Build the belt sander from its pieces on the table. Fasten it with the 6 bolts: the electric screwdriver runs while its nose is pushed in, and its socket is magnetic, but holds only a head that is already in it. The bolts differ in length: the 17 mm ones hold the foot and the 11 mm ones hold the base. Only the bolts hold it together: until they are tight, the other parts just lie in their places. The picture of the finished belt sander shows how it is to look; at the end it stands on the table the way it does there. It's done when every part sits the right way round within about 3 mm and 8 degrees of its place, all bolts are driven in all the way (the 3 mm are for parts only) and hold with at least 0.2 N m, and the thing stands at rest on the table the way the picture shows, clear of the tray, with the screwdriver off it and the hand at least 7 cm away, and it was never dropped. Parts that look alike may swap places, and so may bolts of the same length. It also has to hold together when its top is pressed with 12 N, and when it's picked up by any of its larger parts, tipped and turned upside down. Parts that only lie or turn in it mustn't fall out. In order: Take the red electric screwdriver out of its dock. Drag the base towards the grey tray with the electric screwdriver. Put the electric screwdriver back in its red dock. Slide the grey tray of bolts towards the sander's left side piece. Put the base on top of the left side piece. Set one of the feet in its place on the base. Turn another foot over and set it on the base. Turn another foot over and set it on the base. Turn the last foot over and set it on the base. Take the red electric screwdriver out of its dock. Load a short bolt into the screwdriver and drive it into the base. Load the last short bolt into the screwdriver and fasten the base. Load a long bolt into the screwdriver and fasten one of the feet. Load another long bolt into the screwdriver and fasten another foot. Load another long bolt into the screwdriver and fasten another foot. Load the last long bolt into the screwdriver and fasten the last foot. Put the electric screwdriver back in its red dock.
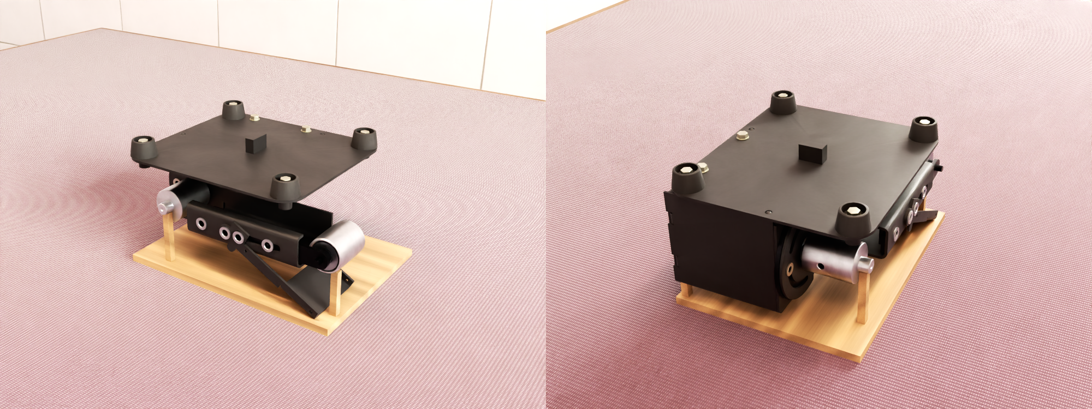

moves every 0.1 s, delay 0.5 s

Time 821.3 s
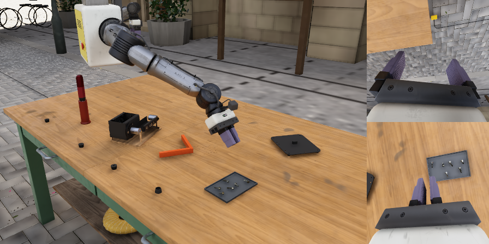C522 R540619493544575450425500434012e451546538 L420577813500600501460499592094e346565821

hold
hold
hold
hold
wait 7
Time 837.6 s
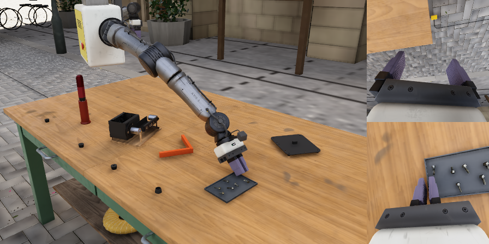C522 R547642486544574449425500434003e474559549 L420577813500600501460499592094e346565821

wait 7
R501501502500499500500
R501501504
R502501507501498500500
R502501511501496500500
R503501515501495500500
R504501517501495500500
R505501519501495499500
R505501521502495499500
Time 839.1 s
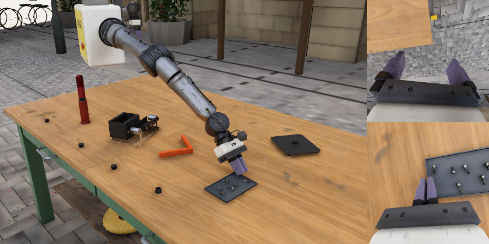C522 R547642486544574449425499434003e474559548 L420577813500600501460499592094e346565821

R504501522502494499500
R504501524502493499500
R504502524502493499500
R505501523501493500500
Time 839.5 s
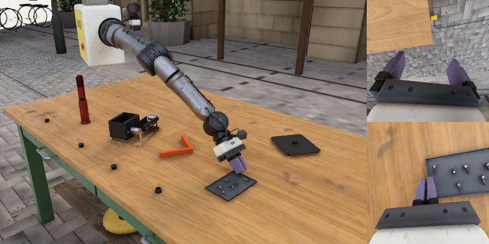C522 R548642490547574451429498430003e472557547 L420577813500600501460499592094e346565821

R505501526501492500500
R504501527501492499500
R503501528502492499500
R503501528502491499500
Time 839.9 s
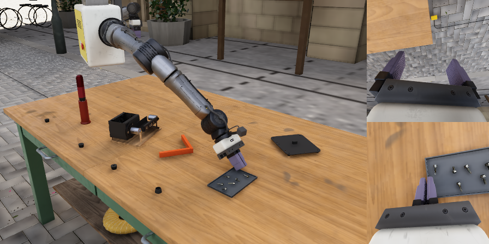C522 R548642496550574455434499424003e469555545 L420577813500600501460499592094e346565821

R503502529502491499500
R503502530502491499500
R503502532502491500500
R502502533502491500500
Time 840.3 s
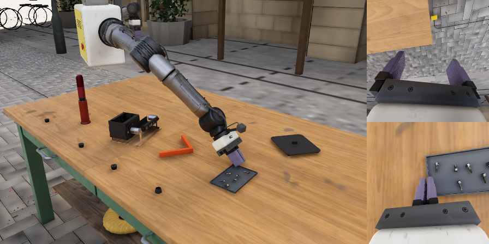C522 R548642503554574459441498419003e466553544 L420577812500600501460499592094e346565821

R501502534502492499500
R500502535502491499500
R499502535502491500500
R498502535502492500500
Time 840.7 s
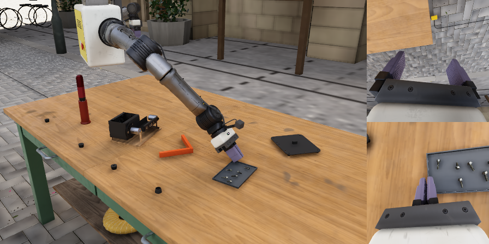C522 R548642512558574465450498413003e464551542 L420577812500600501460499592094e346565821

R497502536502492500500
R496503534502492500500
R495503535502492500500e493501497
R494503536502492500500
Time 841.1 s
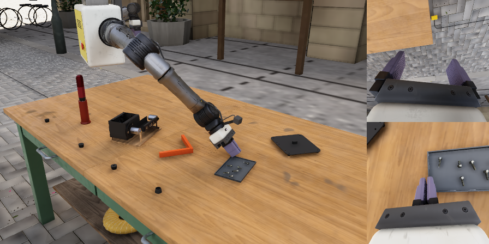C522 R547642522561574471459498409004e462550541 L420577812500600501460499592094e346565821

R493503537503492500500
R493503534502493500500
R493503532501493500500
R492503532501493500500
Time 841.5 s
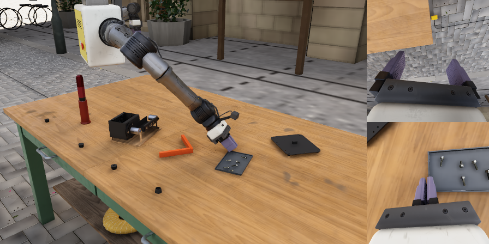C522 R546642532563574477468498405003e459549540 L420577812500600501460499592094e346565822

R491502532501494501500
R492502532501494501500
R492502531501494501500
R491502531502494500500
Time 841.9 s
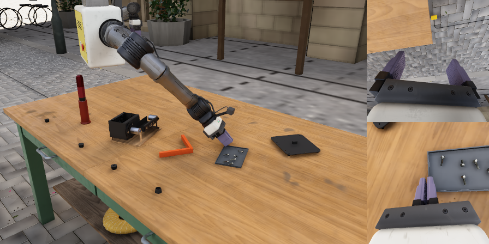C522 R543642544566574484477499403003e458549540 L420577813500600501460499592094e346566822

R490503531502495500500
R490503531501495500500
R490503532501495501500
R489503533501495501500
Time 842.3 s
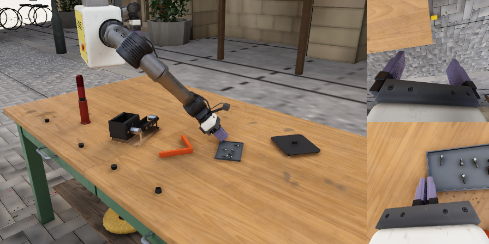C522 R540642555566574488484498401003e457549539 L420577813500600501460499592094e346566822

R488503533501495501500
R488503532502495501500
R488503531502496501500
R488503531501496501500
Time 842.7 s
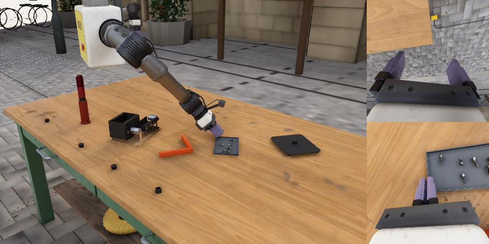C522 R536642565567574493490499400003e458549540 L420577812500600501460499592094e346566822

R488503531501496501500
R488502530502496501500
R487502529502496500500
R486502529
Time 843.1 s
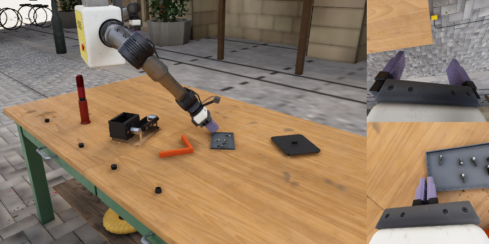C522 R532642576567574496496499400003e459549540 L420577813500600501460499592094e346566822

R487502527501497501500
R488502526501497501500
R489502526501497501500
R489501526501497501500e512503506
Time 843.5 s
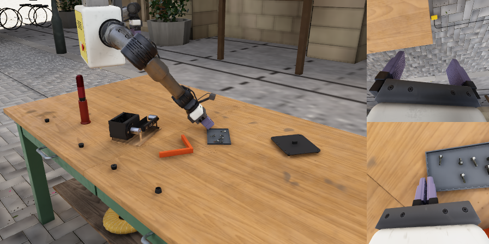C522 R528642587567574500500499400003e462551541 L420577813500600501460499592094e346566822

R489502525501497501500
R488502524501497500500
R487502525502497501500
R487502525e513504507
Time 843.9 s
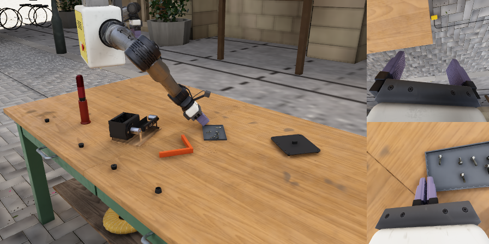C522 R523642596567574502504499400003e465553543 L420577813500600501460499592094e346566822

R487502527502497501500
R488502526
R490502521501498501500
R490502519
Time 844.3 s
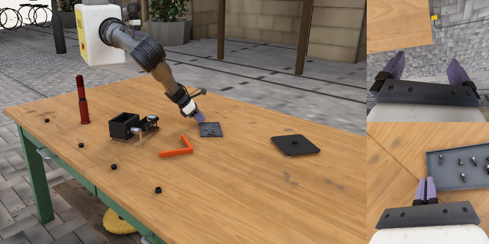C522 R520642603568574503506498400003e469555545 L421577812500600501460500592094e346565821

R490503519501498501500
R490503520
R490503519501498501500
R491503518
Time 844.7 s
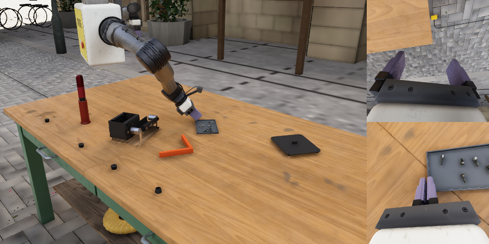C522 R516642611567574505509499400003e473556547 L420577813500600501460499592094e346565821

R491503517502498501500
R491503517e511505507
R492503514
R494503511
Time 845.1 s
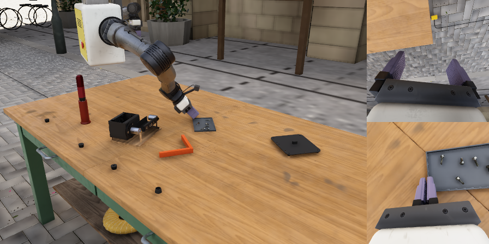C522 R513642617567574505510498401003e477559551 L420577812500600501460499592094e346565821

R496503508
R497503506501499501500
hold
hold
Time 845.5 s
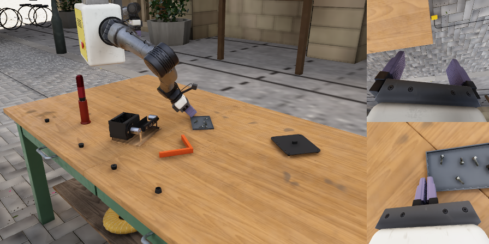C522 R511642622567574507512498401003e480561553 L420577812500600501460499592094e346566822

hold
hold
hold
R497502505
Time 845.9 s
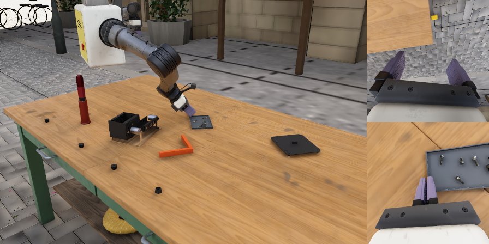C522 R510642623567574507512498401003e481562554 L420577812500600501460499592094e346565822

R498502504
R499501503502499501514
R500500502502499501507
R500500501
hold
R501500500500500500500
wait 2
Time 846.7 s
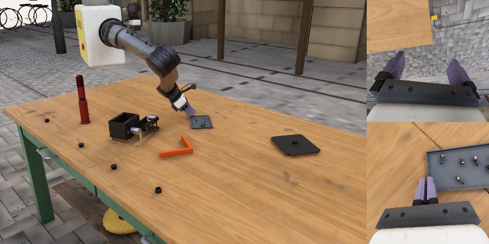C522 R510642623567574508512499401003e480561553 L420577813500600501460499592094e346565822

hold
hold
hold
hold
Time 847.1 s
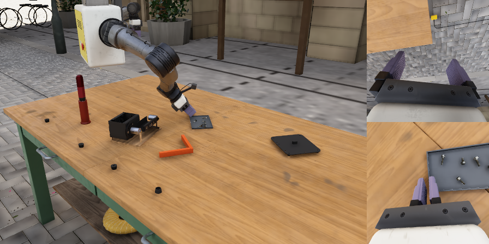C522 R510642623567574508512500401010e480561553 L420577813500600501460499592094e346565822

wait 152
R500496500
R500491500
R502484498500500501500
R505477496500501503500
R511470494501502506500
R516465491502504510500
R517462489502505514500
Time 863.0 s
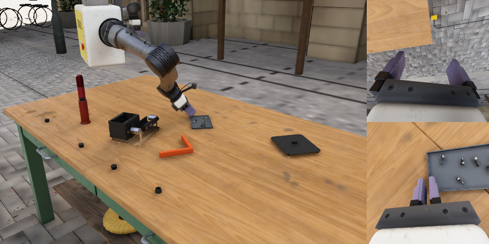C522 R510640623567574508513500401010e479560552 L420577813500600501460499592094e346565822

R515461490502506517500
R512460491501507520500
R510457493501508522500
R509454494501509523500
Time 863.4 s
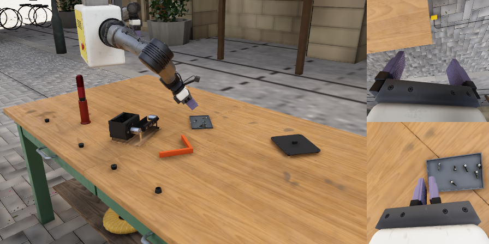C522 R514629621560579507509502400010e472554547 L420577813500600501460499592094e346565822

R508452494501509523500
R507451495500508521500
R506451496499508519500
R505460497498506515500
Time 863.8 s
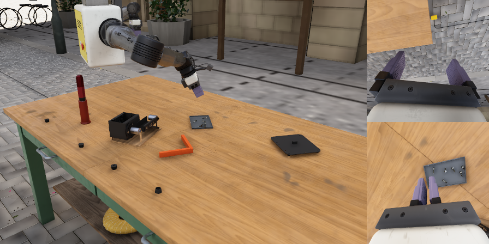C522 R520612617538593504499505400010e468550544 L420577813500600501460499592094e346565822

R505472497498504510500
R503486498499502505500
R501495499
hold
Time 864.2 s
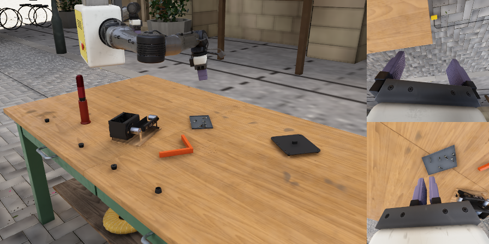C522 R523592615510600502487503401010e472547547 L420577813500600501460499592094e346565822

hold
hold
hold
B500500506
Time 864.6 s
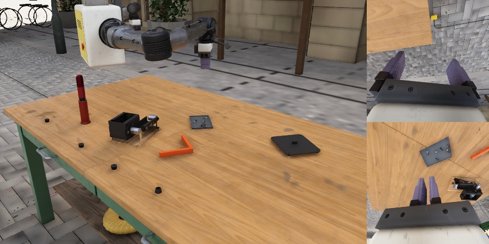C522 R524584614501600500483501401010e476546548 L420577813500600501460499592094e346565822

B500500521
B500500539
B500500552
B500500553
B500500542
B500500523
hold
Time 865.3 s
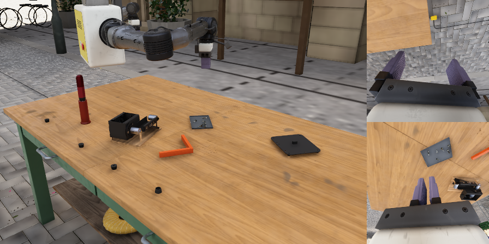C522 R526584618501600500487500401010e482546553 L415577814500600501457499590094e338565819

hold
hold
hold
hold
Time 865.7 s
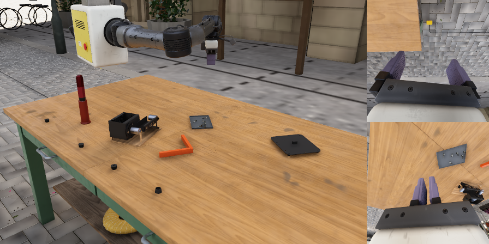C522 R533584637500600500500500400010e497546565 L397577816500600501445499584094e322566811

hold
hold
hold
hold
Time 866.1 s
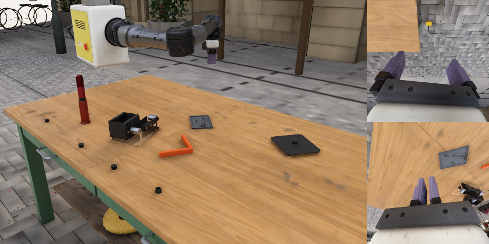C522 R533584637501600500500500400010e497546565 L396577816500600501445499583094e322565811

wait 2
R500501500 L500501500
R500505500e500505500 L500505500
R500511500e500511500 L500511500
R500517500e500518500 L500517500
R500521500e500522500 L500521500
R500526500e500528500 L500526500e500527500
R500531500e500532500 L500531500e500531500
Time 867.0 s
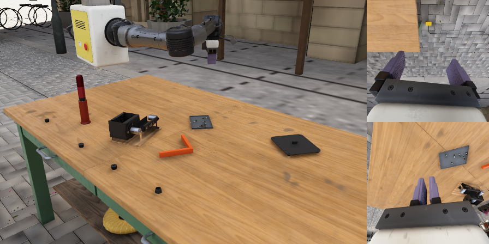C522 R533585637501600500500500400010e497546565 L396578816500600501445499583094e322566811

R500535500e500535500 L500534500e500535500
R500536500e500536500 L500536500e500537501
R500537500e500537500 L500537500e500538502
R500538500e500538500 L500538500e499537503
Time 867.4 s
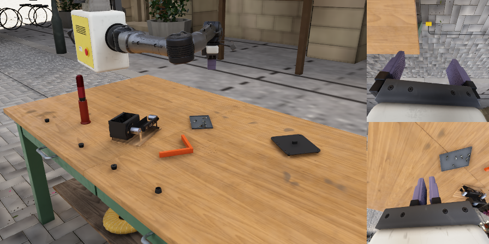C522 R533592637501600500500500400010e497552565 L396585816500600501445499583094e322572811

R500537500e500537500 L500537499e499537505
R499534500e500535499 L499534500e499535507
R500531500e501531499 L499531500e499532508
R500527500e501527499 L500527500e499528509
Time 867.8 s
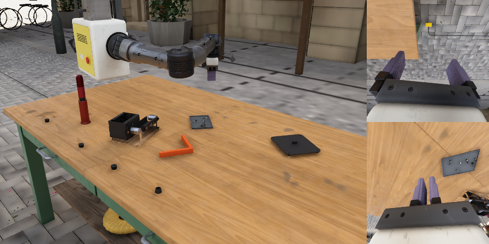C522 R533608637501600500500500400010e497570565 L396601816500600501445499583094e322590810

R500521500e501522499 L500522500e499523510
R500515500e501517499 L500516500e499517510
R500510500 L500510500e499511510
Re501504500 L500504500e499505509
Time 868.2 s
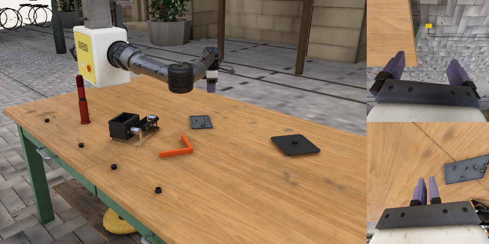C522 R533623637500600500500500400010e496584565 L396616816500600501445499583094e322604809

hold
hold
hold
hold
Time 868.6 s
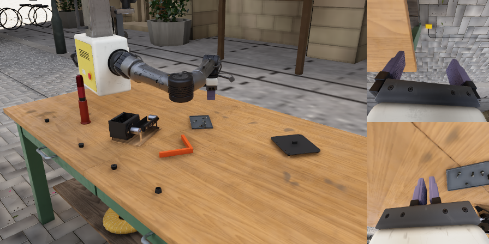C522 R533630637501600500500500400010e496592565 L396623816500600501445499583094e322611810

hold
L499500501
hold
Re501506500 L500500500
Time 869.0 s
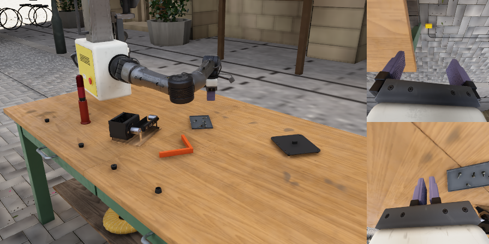C522 R533630637501600500500500400010e497592565 L396623816500600501445499583094e322611811

hold
Re501510501 L500501500
hold
L500501500
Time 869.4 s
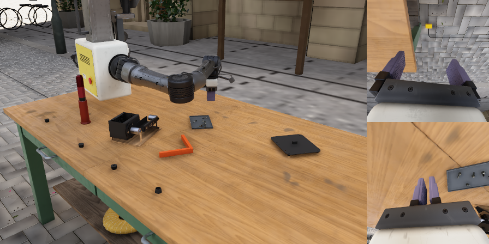C522 R533630637501600500500500400010e497592565 L396623816500600501445499583094e322611811

hold
hold
hold
hold
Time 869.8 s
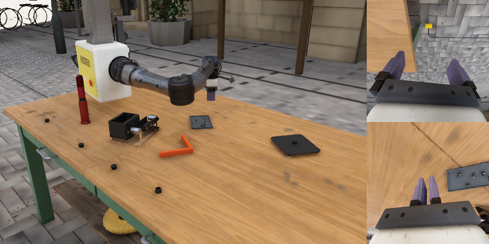C522 R533630637500600500500500400010e497595565 L396623816500600501445499583094e322613811

L500500500
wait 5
R502500498500502500520
R506500492500508499500
R512499485501516497500
R518498476502527496500
R523497471503536495500
